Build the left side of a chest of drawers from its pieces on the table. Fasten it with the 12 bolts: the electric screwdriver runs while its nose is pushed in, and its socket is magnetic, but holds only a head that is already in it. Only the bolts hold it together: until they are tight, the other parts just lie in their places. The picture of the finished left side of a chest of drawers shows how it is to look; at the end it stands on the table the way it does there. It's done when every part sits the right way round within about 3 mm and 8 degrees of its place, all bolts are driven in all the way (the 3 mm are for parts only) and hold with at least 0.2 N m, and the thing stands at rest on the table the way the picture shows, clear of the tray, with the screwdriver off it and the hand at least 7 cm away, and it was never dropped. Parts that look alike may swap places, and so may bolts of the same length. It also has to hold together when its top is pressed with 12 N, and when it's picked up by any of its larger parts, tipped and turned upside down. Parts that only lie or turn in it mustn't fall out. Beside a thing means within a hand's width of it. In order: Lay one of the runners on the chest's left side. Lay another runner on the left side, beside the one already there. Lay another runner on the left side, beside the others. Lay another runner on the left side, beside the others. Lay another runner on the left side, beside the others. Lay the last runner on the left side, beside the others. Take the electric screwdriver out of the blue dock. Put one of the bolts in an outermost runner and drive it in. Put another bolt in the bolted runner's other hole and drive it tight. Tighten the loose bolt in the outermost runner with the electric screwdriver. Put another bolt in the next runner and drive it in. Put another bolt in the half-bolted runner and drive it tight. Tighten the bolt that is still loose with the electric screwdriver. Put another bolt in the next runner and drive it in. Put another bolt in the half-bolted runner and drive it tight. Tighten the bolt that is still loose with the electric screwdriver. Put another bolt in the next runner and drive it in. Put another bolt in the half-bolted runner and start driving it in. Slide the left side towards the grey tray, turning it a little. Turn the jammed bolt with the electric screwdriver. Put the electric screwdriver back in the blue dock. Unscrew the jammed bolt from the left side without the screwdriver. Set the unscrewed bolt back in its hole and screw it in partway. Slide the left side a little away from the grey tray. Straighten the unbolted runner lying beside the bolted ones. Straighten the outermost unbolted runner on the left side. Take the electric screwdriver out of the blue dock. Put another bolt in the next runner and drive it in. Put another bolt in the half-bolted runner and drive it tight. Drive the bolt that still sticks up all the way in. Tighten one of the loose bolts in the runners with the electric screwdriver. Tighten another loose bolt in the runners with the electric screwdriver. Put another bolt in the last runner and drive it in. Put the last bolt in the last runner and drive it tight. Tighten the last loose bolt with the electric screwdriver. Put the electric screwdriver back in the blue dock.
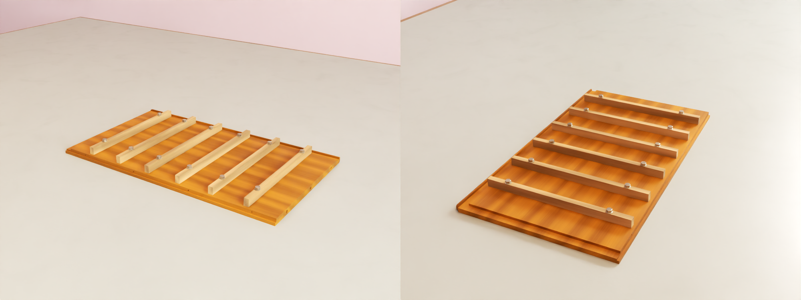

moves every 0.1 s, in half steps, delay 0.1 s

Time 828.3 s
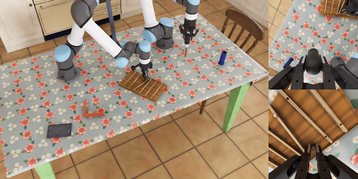C547 R513840596501600500480500598012 L585770617501600498411501545035

R500496500500522500500
R500496500499522502500
R500496500500522500500
R500496500500522500500
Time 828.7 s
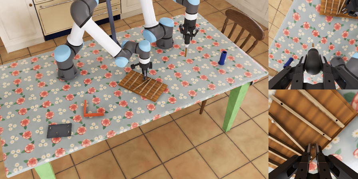C547 R513840596501600500495500600012 L585770617501600498411501545035

R500498500500518500500
hold
R500500500
hold
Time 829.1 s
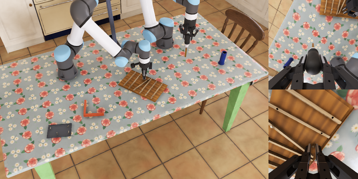C547 R513839596501600500506500600012 L585770617501600498411501545035

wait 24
R500500500500500500488
hold
hold
hold
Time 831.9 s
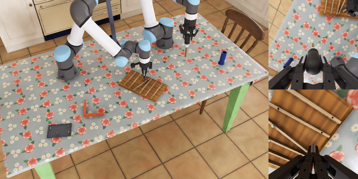C547 R513838596501600500506500600000 L585770617501600498411501546035

hold
hold
hold
hold
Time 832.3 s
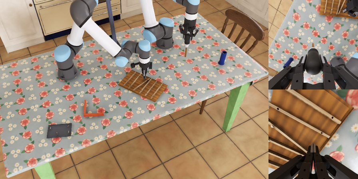C547 R513839596501600500506500600000 L585770617501600498411501545035

hold
hold
hold
hold
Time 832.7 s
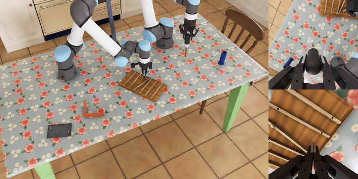C547 R513839596501600500506500600000 L585770617501600498411501545035

hold
R500502500500494500500
R500502500500488500500
R500502500500484500500
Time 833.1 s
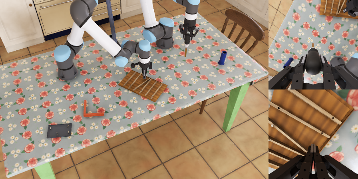C547 R513839596501600500503500600000 L585770617501600498411501545035

R500502500500482500500
R500502500500482500500
R500500500500500500500
hold
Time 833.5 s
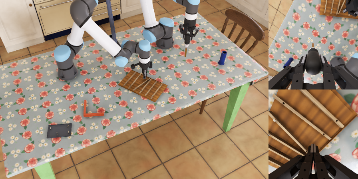C547 R513839596501600500491500600000 L585770617501600498411501545035

hold
hold
hold
hold
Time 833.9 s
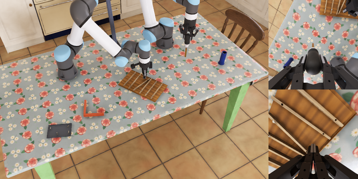C547 R513839596501600500494500600000 L585770617501600498411501545035

hold
hold
hold
hold
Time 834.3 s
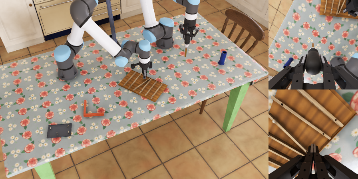C547 R513839596501600500494500600000 L585770617501600498411501545035

hold
hold
hold
hold
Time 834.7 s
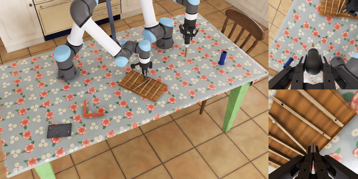C547 R513839596501600500494500600000 L585770617501600498411501545035

hold
hold
hold
hold
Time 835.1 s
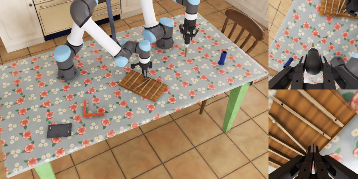C547 R513839596501600500494500600000 L585770617501600498411501545035

hold
hold
hold
hold
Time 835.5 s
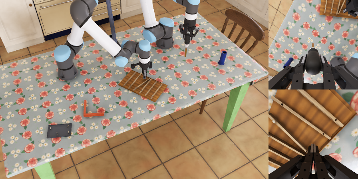C547 R513839596501600500494500600000 L585770617501600498411501545035

hold
hold
hold
hold
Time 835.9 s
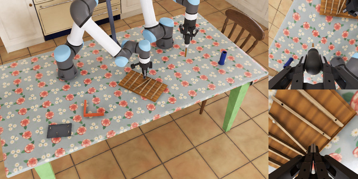C547 R513839596501600500494500600000 L585770617501600498411501545035

hold
hold
hold
hold
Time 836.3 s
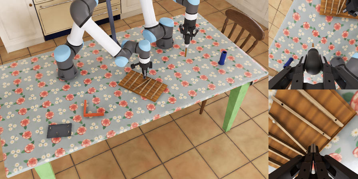C547 R513839596501600500494500600000 L585770617501600498411501545035

hold
hold
hold
hold
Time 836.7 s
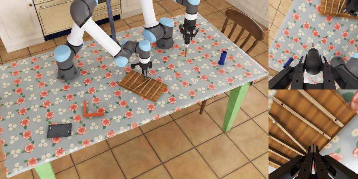C547 R513839596501600500494500600000 L585770617501600498411501545035

hold
hold
hold
hold
